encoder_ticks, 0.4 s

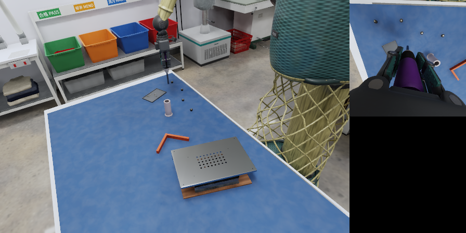R joints 134 5 4 105 -14 -29 3, 732 -229 255, 0 -1 -100, -14 99 0, 34. Torso joints 767. Base. Camera 724 1043 831, -1 -79 -61, -99 8 -9
3572,2109,2092,3247,1891,1713,2081,34,767,0,0,2048

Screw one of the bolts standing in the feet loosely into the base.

3556,2138,2001,3247,1978,1744,2224,25,767,0,0,2048
